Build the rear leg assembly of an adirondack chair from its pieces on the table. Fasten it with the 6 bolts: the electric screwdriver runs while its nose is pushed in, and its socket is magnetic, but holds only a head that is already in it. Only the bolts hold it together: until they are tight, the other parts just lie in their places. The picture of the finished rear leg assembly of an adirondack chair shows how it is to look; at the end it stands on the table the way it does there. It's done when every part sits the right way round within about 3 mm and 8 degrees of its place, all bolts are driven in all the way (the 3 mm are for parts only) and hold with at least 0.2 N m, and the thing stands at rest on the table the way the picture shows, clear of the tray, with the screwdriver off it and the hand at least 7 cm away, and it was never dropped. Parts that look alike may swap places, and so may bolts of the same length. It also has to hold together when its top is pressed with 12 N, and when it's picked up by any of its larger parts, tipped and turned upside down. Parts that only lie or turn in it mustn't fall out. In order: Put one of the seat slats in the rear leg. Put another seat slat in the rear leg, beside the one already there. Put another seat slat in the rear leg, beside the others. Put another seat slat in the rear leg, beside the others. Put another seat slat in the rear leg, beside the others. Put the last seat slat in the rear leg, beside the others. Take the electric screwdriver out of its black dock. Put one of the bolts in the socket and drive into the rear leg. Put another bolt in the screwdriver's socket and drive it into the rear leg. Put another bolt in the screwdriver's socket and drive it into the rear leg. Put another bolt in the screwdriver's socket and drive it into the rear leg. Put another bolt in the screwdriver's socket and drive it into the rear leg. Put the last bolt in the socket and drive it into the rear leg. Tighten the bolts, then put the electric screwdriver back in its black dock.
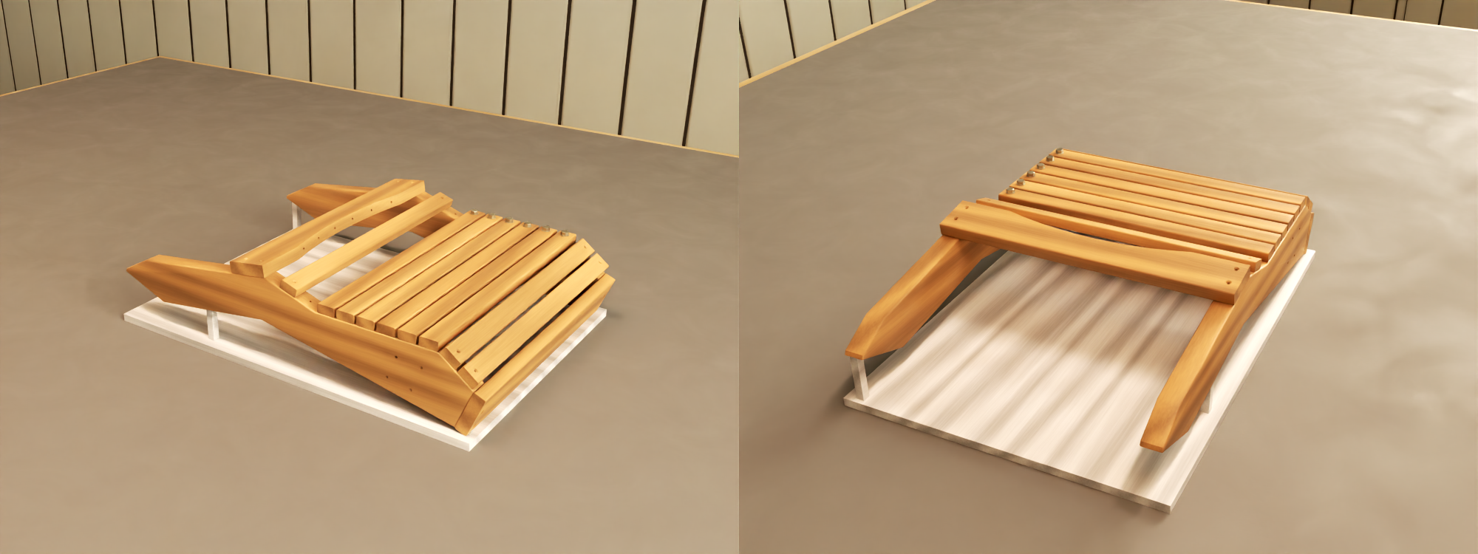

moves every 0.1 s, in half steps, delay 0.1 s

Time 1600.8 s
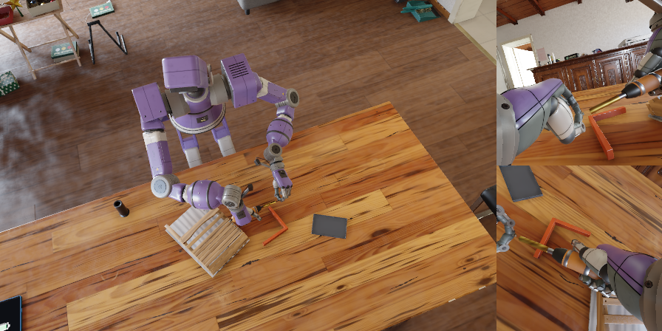C557 R467888432488583555536555425000t566596578i521532575m505528562r489527553e391844443 L506888444491575434448552567000t517460606i519449608m506455563r490457556e519859564

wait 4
Li502510494
hold
hold
Lt503489493
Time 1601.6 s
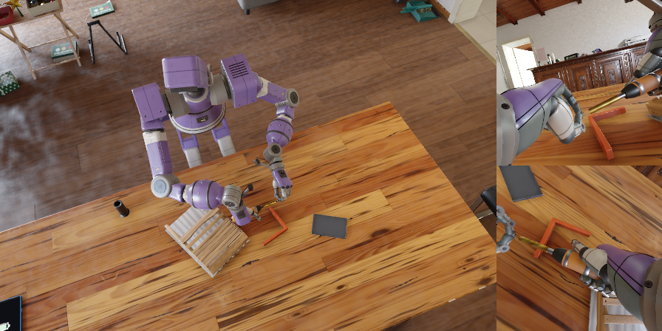C557 R467888432488583555536555425000t566596578i521532575m505528562r489527553e391844443 L506888444491575434448552567000t517460606i519449608m506455562r490457555e519859564

hold
hold
hold
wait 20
L496498498
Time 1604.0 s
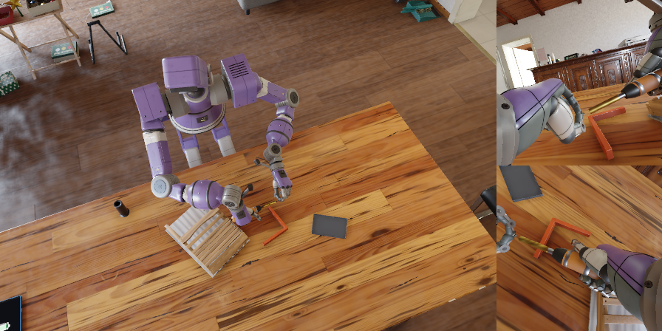C557 R467888432488583555536555425000t566596578i521532575m505528562r489527553e391844443 L506888444491575434448552567000t518460606i520449608m506455562r490457555e519859564

L490498498
L487496498
L490496498
L495496497i502509494
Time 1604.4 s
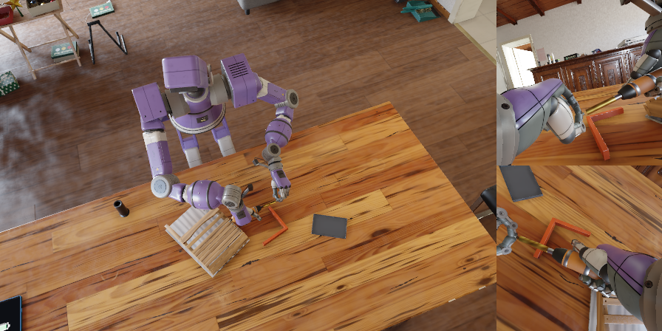C557 R467888432488583555536555425000t566596578i521532575m505528562r489527553e391844443 L505888443491575434448552567000t518460606i520449608m506455562r490457555e519860563

L495498497
L495498497
hold
L497500497
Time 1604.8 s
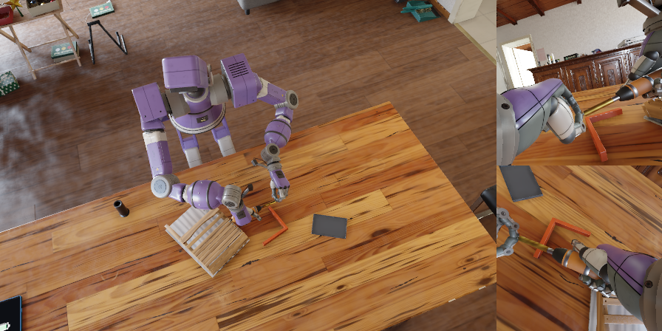C557 R467888432488583555536555425000t566596578i521532575m505528562r489527553e391844443 L504887443491575435448552567000t518460606i519449608m506455562r490457555e518860562

L497500497
hold
L499498499
L497496500
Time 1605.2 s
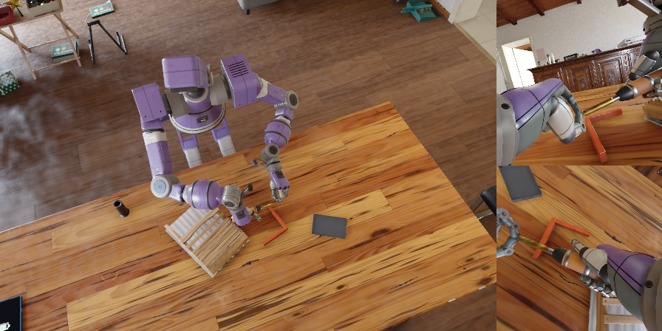C557 R467888431489583555536555425000t566596578i521532575m505528562r489527553e390844443 L504887442491575435448552567000t518460606i519449608m506455562r490457555e518861562

hold
L496498501
hold
L497500500
L499502499
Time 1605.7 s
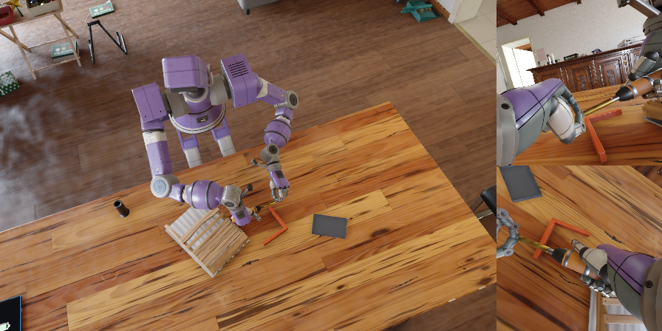C557 R467888431489583555536555425000t566596578i521532575m505528562r489527553e390844443 L503887442491575435448552567000t518460606i519449608m506455562r490457555e518861562

hold
L500500497e505498493
L499498496
L497496497
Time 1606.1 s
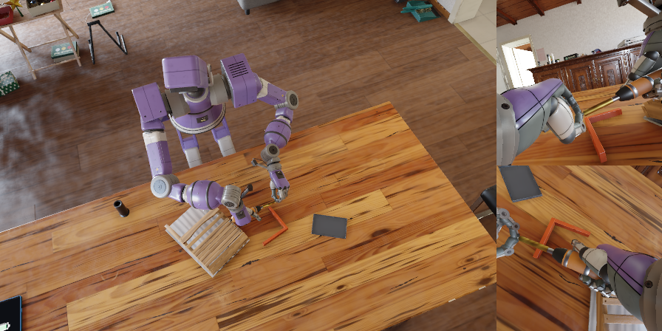C557 R467888431489583555536555425000t566596578i521532575m505528562r489527553e390844443 L503887442491575435448552567000t518460606i519449608m506455562r490457555e519860562

L494496500
L490494498
L490496495
L490496495
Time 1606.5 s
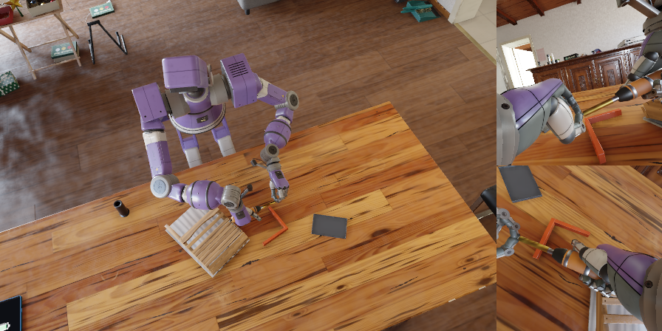C557 R466888431489583555536555425000t566596578i521532575m505528562r489527553e390844443 L503887442491575435448552567000t517460606i519449608m506455562r490457555e519861561

R504500504499498501500 L490496495
L490496495
L490496495
hold
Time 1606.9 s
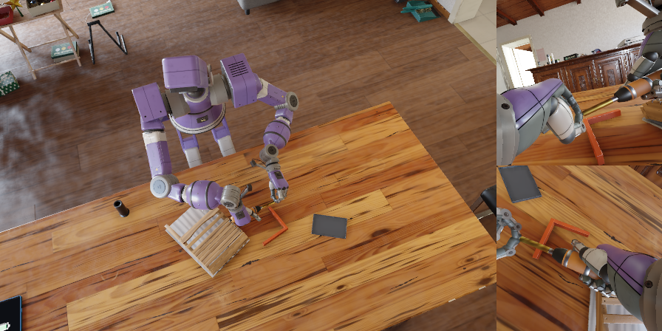C557 R466888431490583555536555425000t566596578i521532575m505528562r489527553e390844443 L502887441491575435448552567000t518460606i519449608m506455562r490457555e519861561

L493498498499500499500
hold
hold
hold
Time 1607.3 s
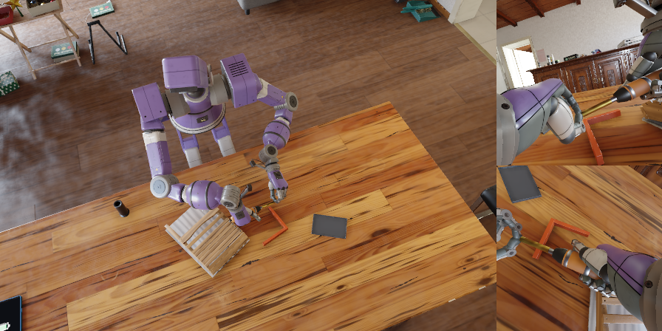C557 R466888431490583555536555425000t566596578i521532575m505528562r489527553e390844443 L502887441492575434448553567000t517461606i519449608m506455562r490457555e518862560

R505500503
hold
hold
L496498498i502508495
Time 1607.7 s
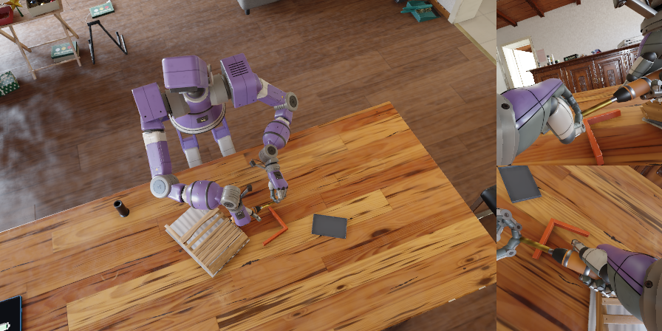C557 R466888431489583555536555425000t566596578i521532575m505528562r489527553e390844443 L502887441492575434448553567000t517461607i519449608m506455562r490457555e518862560

L499500501t502491494i501507496
L504502504t502492495i501506496
L507502507t502493496i501505497
L508504506t502494496
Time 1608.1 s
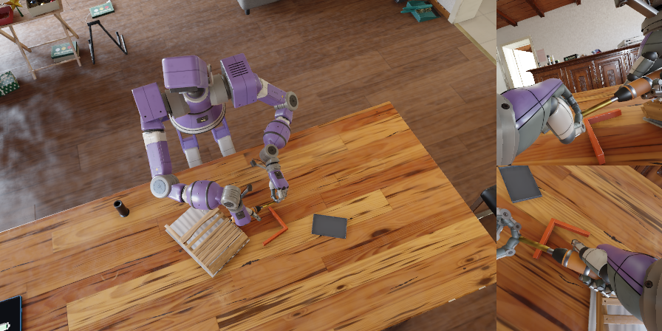C557 R467888431489583555536555425000t566596578i521532575m505528562r489527553e390844443 L503887442492575434448553567000t517460606i519448608m506455562r490457555e518861561

L511506506i501504497
L512506508i501504498
Lt500495497
hold
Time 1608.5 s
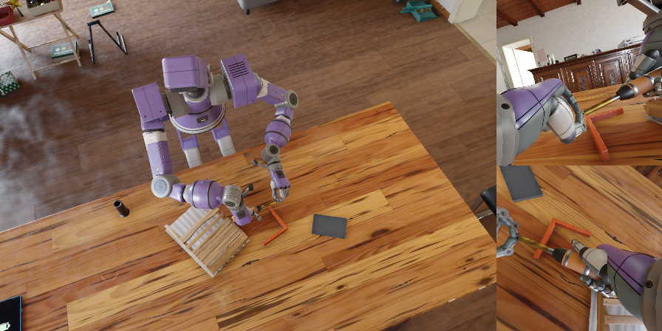C557 R467888432488583555536555425000t566596578i521532575m505528562r489527553e391844443 L505888443492575434448553567000t519461607i519448608m506455562r490457555e519860563

Lm500500501r500500501
Li500503498
hold
L501500501
hold
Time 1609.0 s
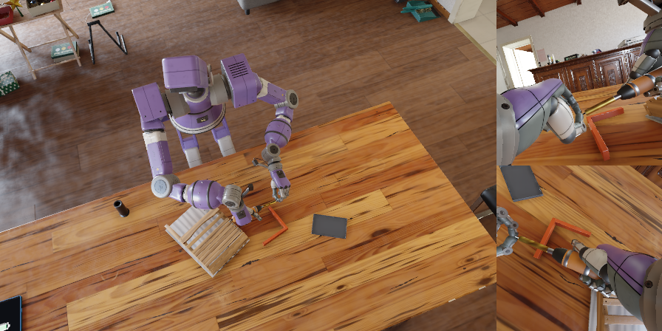C557 R467888432488583555536555425000t566596578i521532575m505528562r489527553e391844443 L505888443492575434448553567000t519461607i519448608m506455563r490457556e519860563

hold
hold
Lm500500501
Lr500500501
hold
hold
hold
hold
hold
Lt500495497
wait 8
Lt500495497
hold
hold
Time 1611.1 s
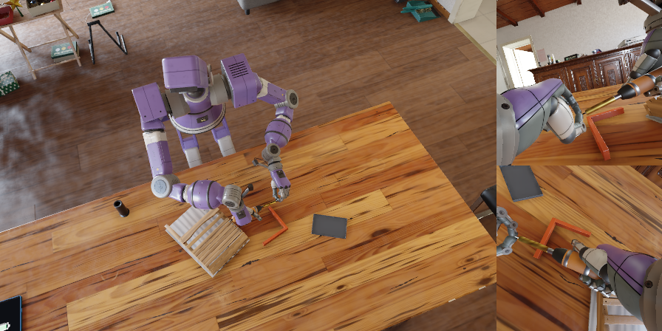C557 R467888432488583555536555425000t566596578i521532575m505528562r489527553e391844443 L505888443492575434448553567000t518461606i519448608m506455564r490457557e519860563

hold
hold
hold
hold
Lt500496497
hold
hold
hold
Lt500495497
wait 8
L503500500t500497498i501502499
L508502503t500499500i500501500
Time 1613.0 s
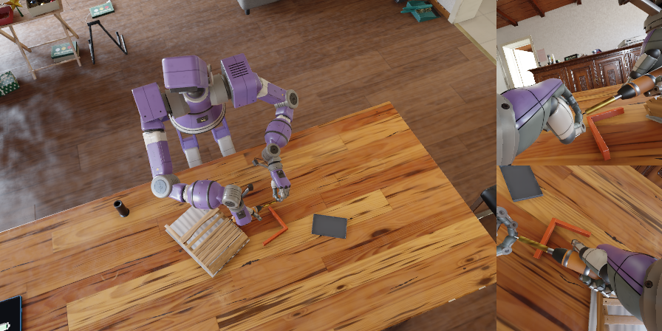C557 R467888432488583555536555425000t566596578i521532575m505528562r489527553e391844443 L505888443492575434448553567000t518461606i519448608m506455564r490457557e519860563

L516506509t500501500i500499500
L529508517t500502500i499498500
L534510520t500505500i499494500m500500502r500501502e514476519
L523506514t500505500i499493500r500502505
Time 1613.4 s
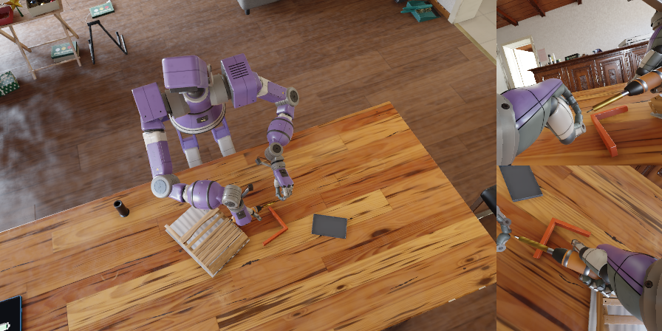C557 R467888432488583555536555425000t566596578i521532575m505528562r489527553e391844443 L509889445492575434448553567000t518462606i519447608m506455564r490457557e519859565

R500498500 Lt500503500m500502505r500501505
Lm500501504r500501505
Lr500501504
L500500500m500500502r500501503
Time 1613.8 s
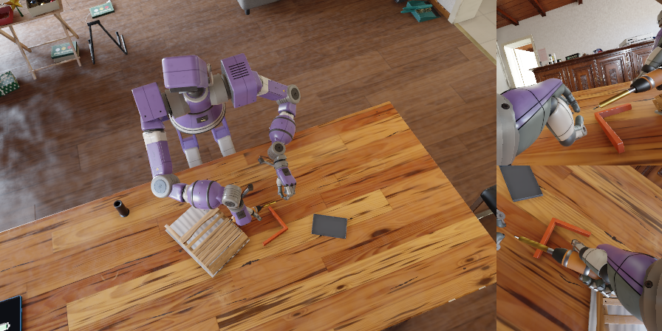C557 R467888432488583555536555425000t566596578i521532575m505528562r489527553e391844443 L511890447492575434448553567002t518465606i518441608m506456569r490459563e521856567

Lm500500502
Lm500500502r500500501
Lm500500502
Lm500500502
Lm500500502
Lm500500502
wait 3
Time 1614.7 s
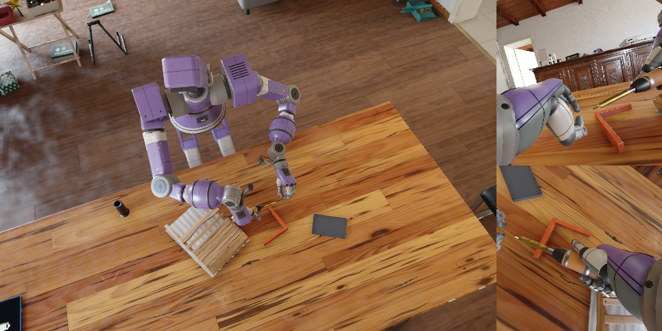C557 R467888432488583555536555425000t566596578i521532575m505528562r489527553e391844443 L511890447492575434448553567002t518466606i518440608m507457574r490460566e521856567

hold
hold
hold
hold
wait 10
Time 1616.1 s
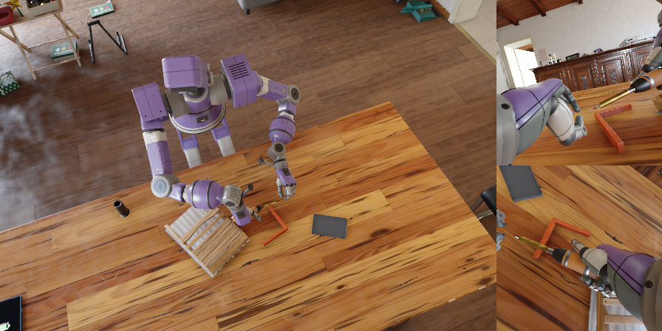C557 R467888432488583555536555425000t566596578i521532575m505528562r489527553e391844443 L511890447492575434448553567002t518466606i518440608m507457574r490460566e521856567

hold
hold
hold
hold
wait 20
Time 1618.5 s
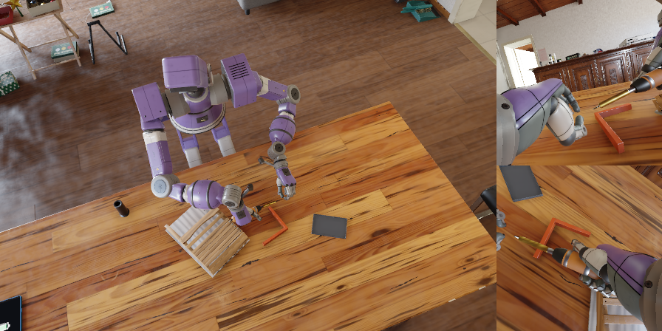C557 R467888432488583555536555425000t566596578i521532575m505528562r489527553e391844443 L511890447492575434448553567002t518466606i518440608m507457574r490460566e521856567

hold
hold
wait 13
R499496499497496500500
R499490499492492500500
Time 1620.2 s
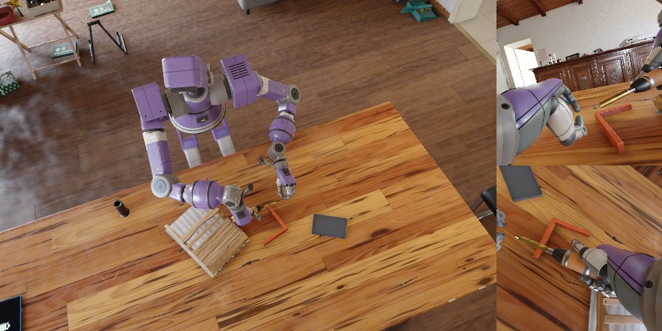C557 R467888432488583555536555425000t566596578i521532575m505528562r489527553e391844443 L511890447492575434448553567002t518466606i518440608m507457574r490460566e521856567

R497484497485484498500
R496480496479478497500
R496476493477474499500
R496474493475472499500
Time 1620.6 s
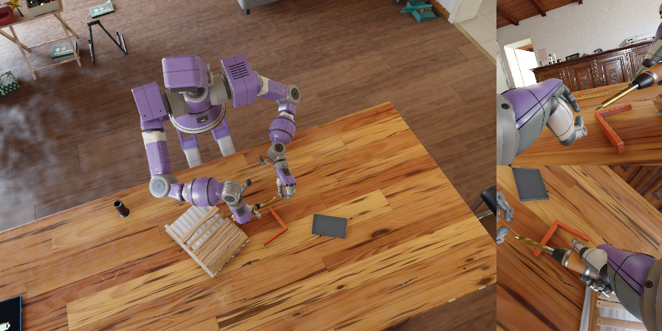C557 R466885430483588543546546424000t566596578i521532575m505528562r489527553e389843442 L511890447492575434448553567002t518466606i518440608m507457574r490460566e521856567

R495474494475472499500
R495476494475472499500
R495476494477472499500
R495476494477472499500e481480488
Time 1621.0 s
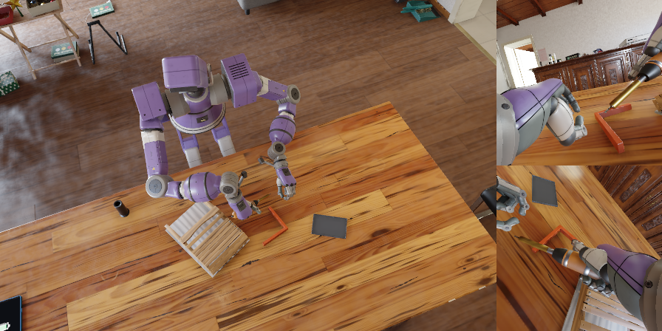C557 R465881428476595522561532428000t566596578i521532575m505528562r489527553e387840440 L511890447492575434448553567002t518466606i518440608m507457574r490460566e521856567

R493478495475472499500 L504502502
R493476495475472499500 L512502508
R492478497477474499500 L518504511500502500500
R493476495476474497500 L519506512501504499500
